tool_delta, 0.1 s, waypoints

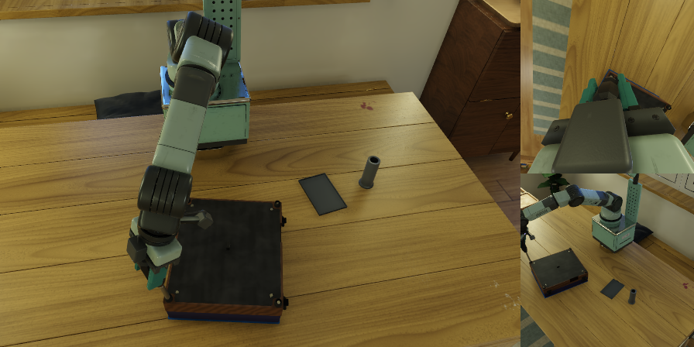R -180 712 398, -24 97 -9, -61 -8 79, 38. Camera 973, 3 73 68, 100 -5 0

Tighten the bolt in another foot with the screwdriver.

R499500501500500500462
